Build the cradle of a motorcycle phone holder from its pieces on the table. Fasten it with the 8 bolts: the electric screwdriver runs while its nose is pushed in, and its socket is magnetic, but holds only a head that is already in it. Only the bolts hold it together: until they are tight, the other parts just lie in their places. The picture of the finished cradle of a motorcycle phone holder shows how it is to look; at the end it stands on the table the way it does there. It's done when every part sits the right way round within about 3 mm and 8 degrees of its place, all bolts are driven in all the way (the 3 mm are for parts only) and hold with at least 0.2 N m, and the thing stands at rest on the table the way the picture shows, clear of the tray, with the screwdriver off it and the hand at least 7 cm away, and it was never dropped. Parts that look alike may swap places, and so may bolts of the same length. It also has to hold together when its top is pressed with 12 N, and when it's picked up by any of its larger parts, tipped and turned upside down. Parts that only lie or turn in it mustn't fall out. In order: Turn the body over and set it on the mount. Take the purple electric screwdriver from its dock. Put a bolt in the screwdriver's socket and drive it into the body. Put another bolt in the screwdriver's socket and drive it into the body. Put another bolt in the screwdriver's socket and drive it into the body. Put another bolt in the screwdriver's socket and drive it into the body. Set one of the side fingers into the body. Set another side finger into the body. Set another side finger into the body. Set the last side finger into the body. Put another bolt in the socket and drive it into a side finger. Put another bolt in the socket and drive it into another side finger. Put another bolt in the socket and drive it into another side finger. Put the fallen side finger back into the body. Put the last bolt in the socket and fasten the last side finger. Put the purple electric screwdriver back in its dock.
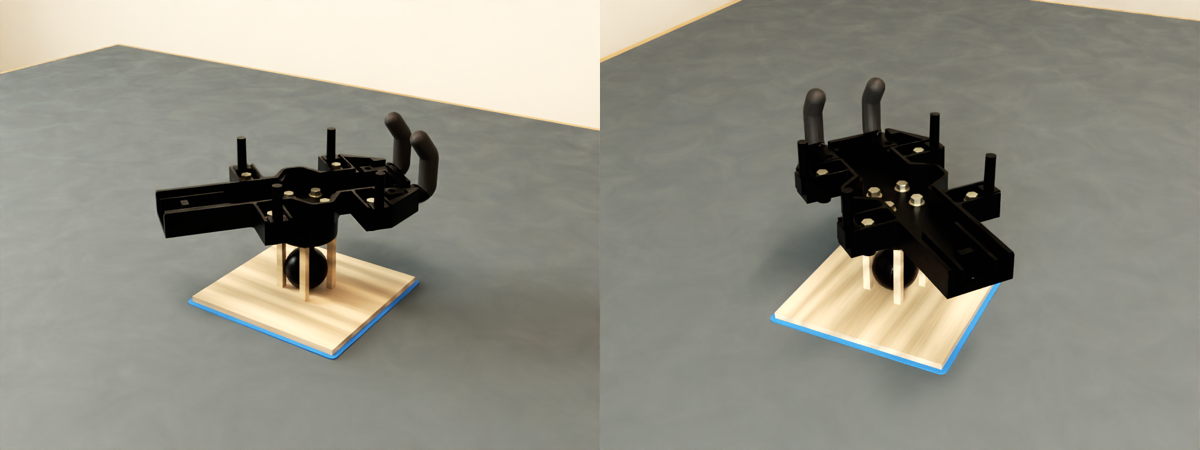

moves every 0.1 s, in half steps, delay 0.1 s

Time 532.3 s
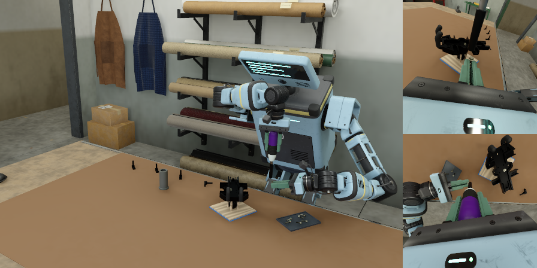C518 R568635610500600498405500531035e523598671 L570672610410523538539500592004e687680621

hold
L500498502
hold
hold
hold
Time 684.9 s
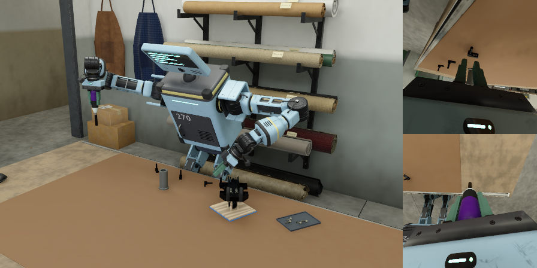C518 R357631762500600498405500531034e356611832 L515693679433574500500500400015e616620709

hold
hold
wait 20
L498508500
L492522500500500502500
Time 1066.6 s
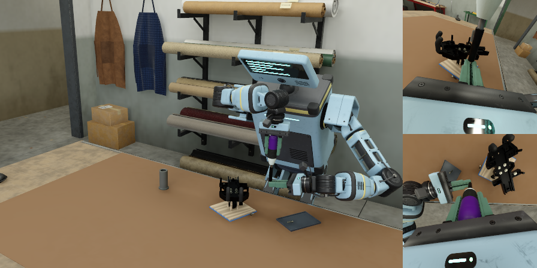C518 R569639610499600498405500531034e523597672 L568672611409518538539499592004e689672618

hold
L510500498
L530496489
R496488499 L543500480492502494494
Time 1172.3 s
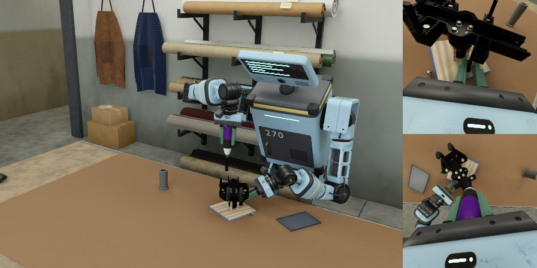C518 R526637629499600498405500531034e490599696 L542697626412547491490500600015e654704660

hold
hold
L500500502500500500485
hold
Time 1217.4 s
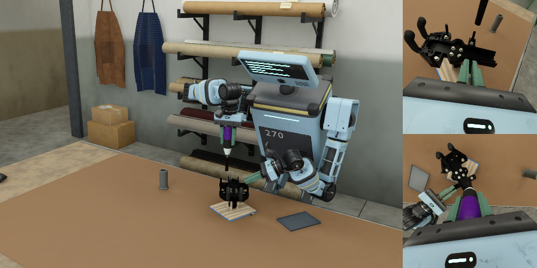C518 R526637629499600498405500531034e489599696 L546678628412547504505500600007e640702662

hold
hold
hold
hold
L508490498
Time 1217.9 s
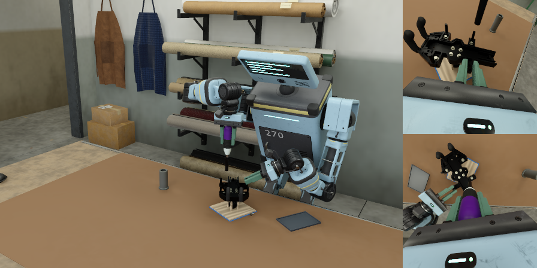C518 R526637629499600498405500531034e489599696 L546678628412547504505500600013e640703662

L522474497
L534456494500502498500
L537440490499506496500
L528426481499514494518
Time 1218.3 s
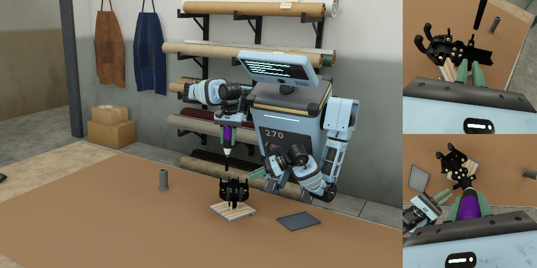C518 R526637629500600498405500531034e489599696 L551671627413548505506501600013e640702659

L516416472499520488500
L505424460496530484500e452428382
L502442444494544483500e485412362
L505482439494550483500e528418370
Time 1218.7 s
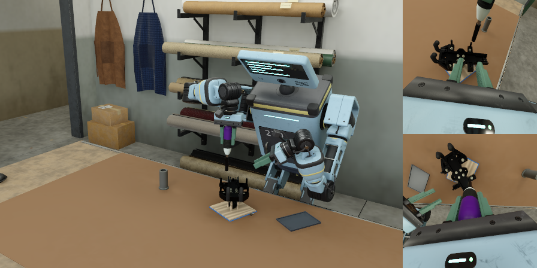C518 R526637629499600498405500531034e490599696 L554655620420556520525501597031e631691639

L508532447495546487500e557442407
L506572462498534492500e566474448
L503592477500522498500
L503600485500516500500
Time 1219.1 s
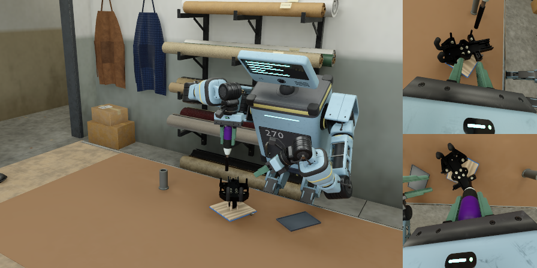C518 R526637629499600498405500531034e489599696 L555663610434564541553500585031e640678618

L503600485500514500500
L500600484500514498500
L499600486500514498500
L499584488500510500500
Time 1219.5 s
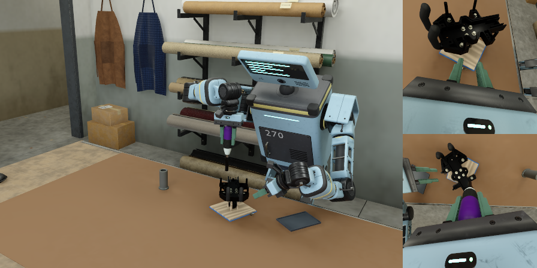C518 R526637629499600498405500531034e489599696 L556685606440564548562500578031e645683621

L502562491500508500500
L501536496
hold
hold
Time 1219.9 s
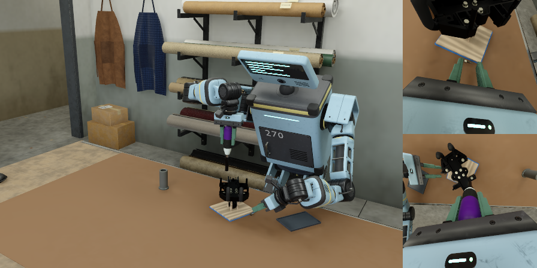C518 R526637629499600498405500531034e489599696 L556697605442564551566500575031e645684623

hold
hold
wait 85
L499504502500500500503
L493514506503500503500
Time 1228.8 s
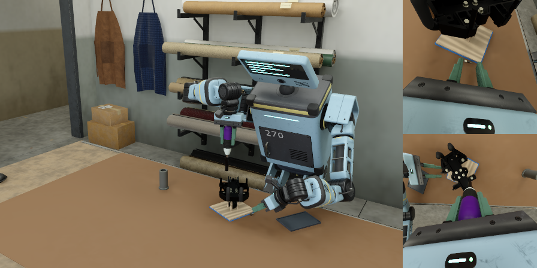C518 R526637629500600498405500531034e489599696 L556697605442564551566500575031e645684623

L488522509506500507496
L488522509506498507500
L490518509505498505500
L490512509
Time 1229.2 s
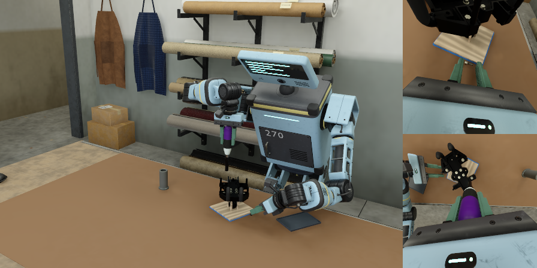C518 R526637629499600498405500531034e489599696 L553700606440560553566500575028e645686625

L491508506500500502500
L493508506
L495508505
L497506503
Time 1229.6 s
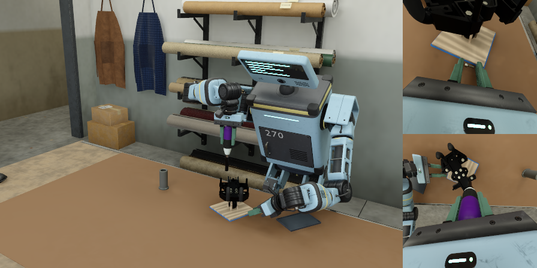C518 R526637629499600498405500531034e489599696 L552703608439559553565500576028e644687627

L499504502
hold
L499500502500500500491
hold
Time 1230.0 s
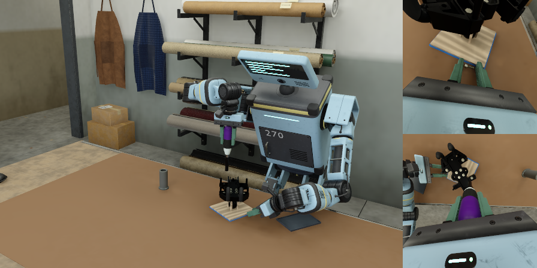C518 R526637629500600498405500531034e489599696 L551704608439559553566500576028e643687627

L500500500
hold
hold
L500500500500500500495
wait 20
L502500500
L505500495
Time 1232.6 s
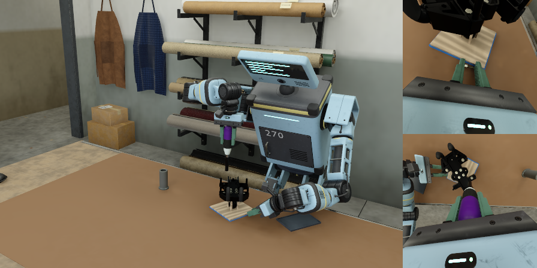C518 R526637629500600498405500531034e489599696 L551704608439559553566500576023e643687627

L510500491
L512500489
L512500489
L512500489498492499500
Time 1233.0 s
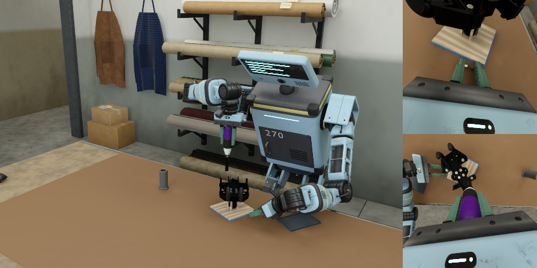C518 R526637629500600498405500531034e489599696 L553704607439558553565500576023e644687626

L510500491497486497500
L508500492497484495500
L506500492497482495500
L506500492499480496500
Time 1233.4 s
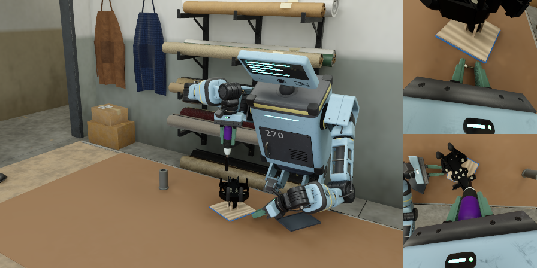C518 R526637629500600498405500531034e489599696 L555704604436561546558500582023e648688627

L504500493499480496500
L504500493497482497500
L505500495498482499500
L507500494500480498500e523508509
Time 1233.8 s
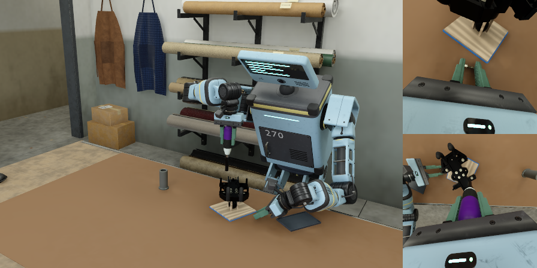C518 R526637629500600498405500531034e489599696 L556704603431564535545500589023e651691630

L506500492500480498500
L506500490498480500500
L504500493498480500500
L506500492500480500500
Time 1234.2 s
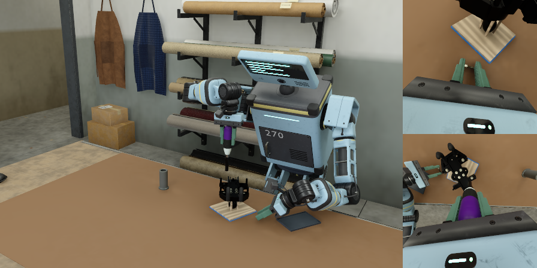C518 R526637629500600498405500531034e490599696 L557704601427564524531500595023e655693632

L506500492500482502500
L506500492499482502500
L507500494499480502500
L506498492501480504500
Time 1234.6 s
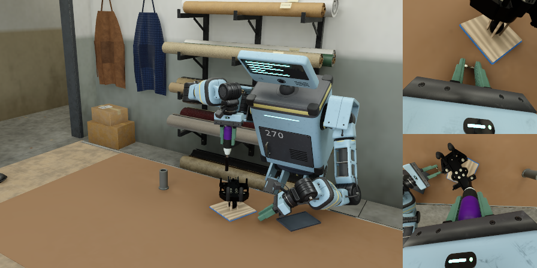C518 R526637629500600498405500531034e489599696 L559704600424564513517501599023e658695636

L504498493501482504500
L504500493501482504500
L504500493501482504500
L504500493501482506500
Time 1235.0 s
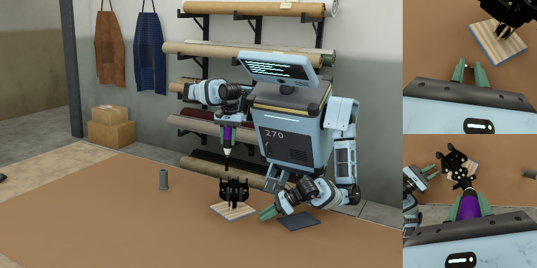C518 R526637629500600498405500531034e489599696 L560704598421561502503500600023e660698641

L506498492499482506500
hold
L502500500500496502515
L500500500500500500507
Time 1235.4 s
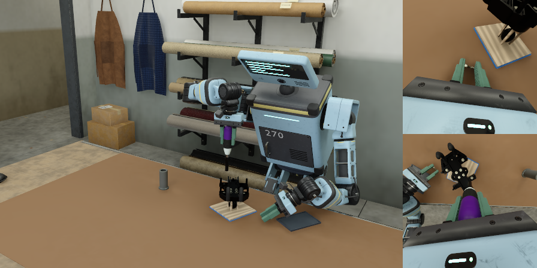C518 R526637629500600498405500531034e489599696 L561703597419559494493500600023e661700645

hold
L500500500500500500500
hold
hold
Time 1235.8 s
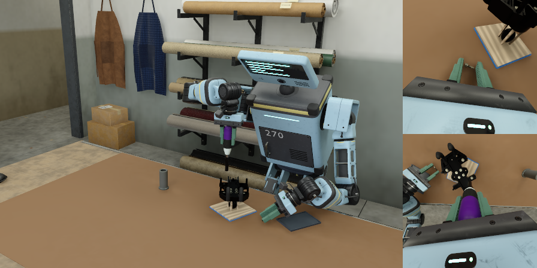C518 R526637629499600498405500531034e489599696 L561703597419559494493500600030e661700645

L500498500
L508486500
L516470500500500500483
L518462500500500498500
L517462502497504495500
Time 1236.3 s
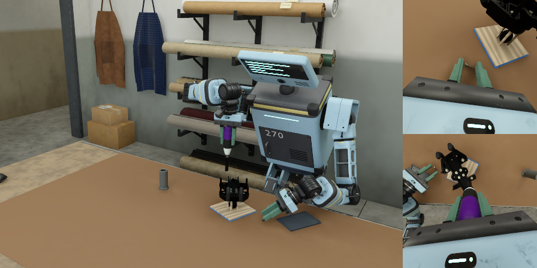C518 R526637629500600498405500531034e489599696 L563700597419558494493500600022e662699645

L509476504484516485500
L501492504467528475500
L498500500458540471500
L496502501454548472500
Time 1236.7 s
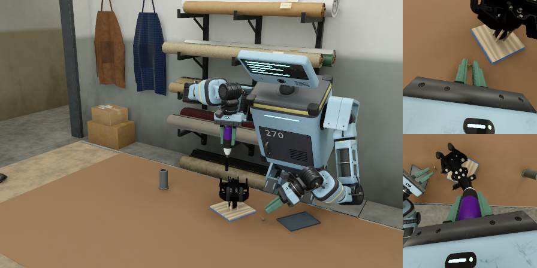C518 R526637629499600498405500531034e490599696 L565695598425566495505513599013e662696638

L496502501453552476500
L498502500456554477500
L499500502458556479500
L500500500461558480500
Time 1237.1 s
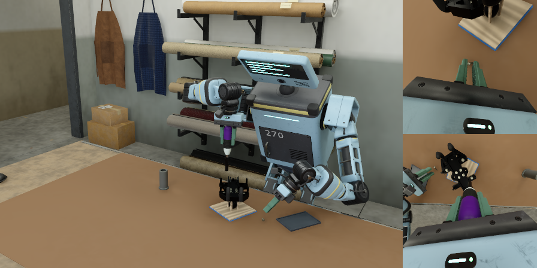C518 R526637629499600498405500531034e490599696 L564696598438578496545540580013e662688626

L500500500461558482500
L498500500463560482500e495462460
L498500500463562482500
L498498500465562483500
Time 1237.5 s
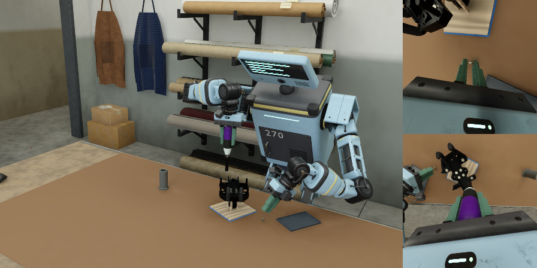C518 R526637629499600498405500531034e490599696 L564696598448585497578549538013e661680617

L499500502468564485500
L499500502470564484500
L498500500470566486500
L498500500472566486500
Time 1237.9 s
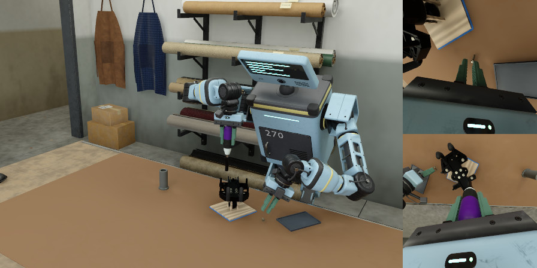C518 R526637629499600498405500531034e490599696 L563696598458591497590541485013e658673611

L500500500474568485500
L498498500476568485500
L498498500476568487500
L499498502478568487500
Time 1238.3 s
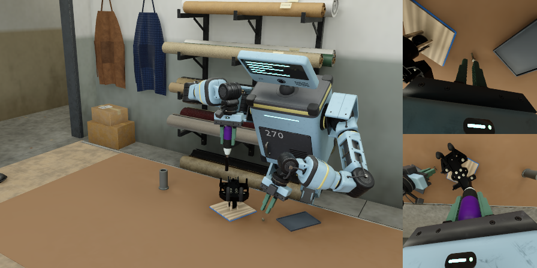C518 R526637629499600498405500531034e490599696 L563696598467594498573524436013e655667607

L500500502478570487500e486468485
L500498502481570488500
L500498500483570488500
L498500500485572487500
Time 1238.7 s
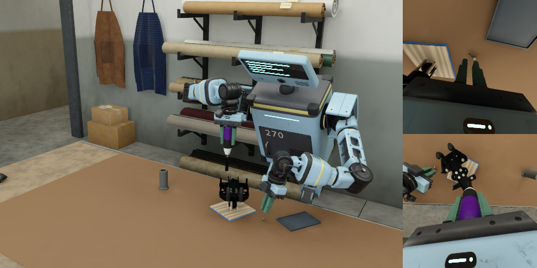C518 R526637629499600498405500531034e490599696 L563696598475597498532506405013e652661604

L498500499485572489500
L500500500487572489500
L500498502489572488500
L499498502490572490500
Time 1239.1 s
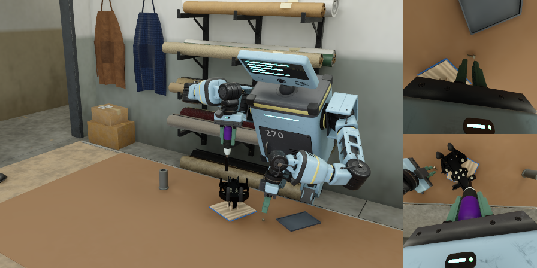C518 R526637629499600498405500531034e489599696 L563696598483599499478495403013e648656602

L498500500491572490500
L500500500491572490500
L500498500493572489500
L499498502495572489500e482476494
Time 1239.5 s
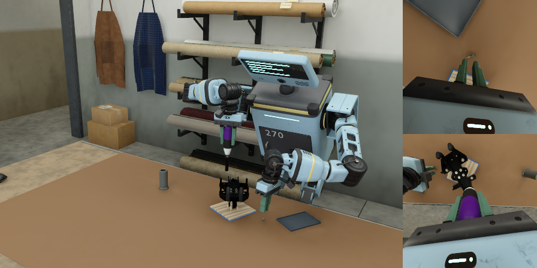C518 R526637629499600498405500531034e489599696 L563696598491600499430493429013e644652601

Re500494502 L498496500496572491500
L500498500498568492500
L500500500501556494500
L500502500499540494500
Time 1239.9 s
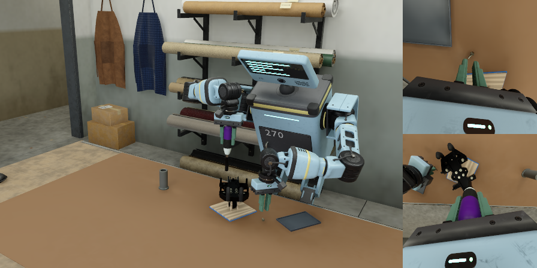C518 R526637629499600498405500531034e490598696 L562695598498600500403498474013e641647600

L500498500500520498500
L500500502500506500500
hold
L500500500
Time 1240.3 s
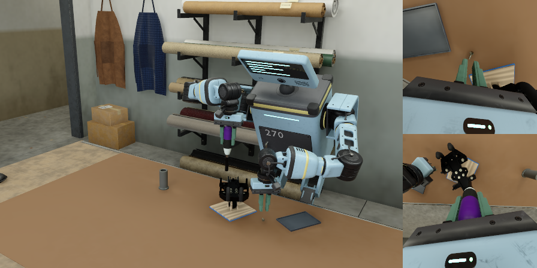C518 R526637629499600498405500531034e490598696 L562695598500600500400500493013e639646600

hold
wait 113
L500504502500502500500
L499522504500512500500
L499542504500522500500
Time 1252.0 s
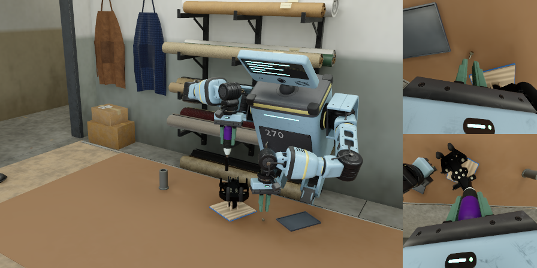C518 R526637629499600498405500531034e490598696 L562696599500600500400500494013e639646600

L499544502500518500500
L500534500500510500500
L500522500
L500512498
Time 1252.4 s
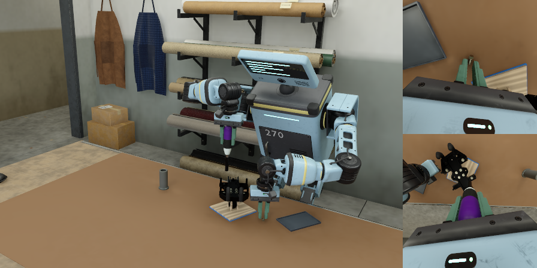C518 R526637629499600498405500531034e490598696 L562705599500600500400500505013e639650601

L500504498
L500502498
L500502500500500500487
L500500500
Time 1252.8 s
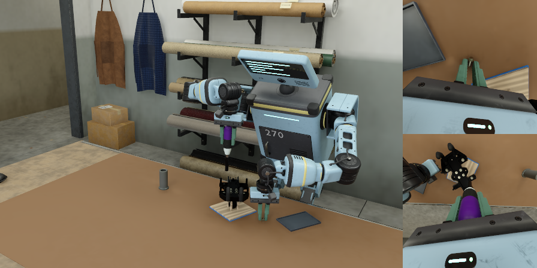C518 R526637629499600498405500531034e490598696 L562706599500600500400500505013e639650601

hold
hold
hold
hold
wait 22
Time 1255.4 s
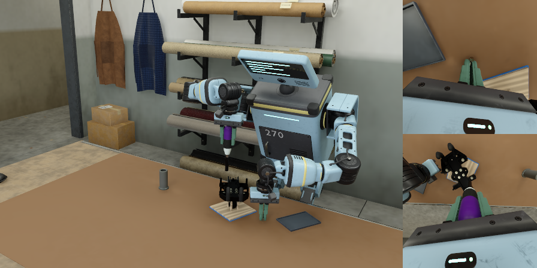C518 R526637629499600498405500531034e490598696 L562706599500600500400500505004e639650601

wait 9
L502482500
L502458500500498500500
L500444502501482504500
L501446504503462505500
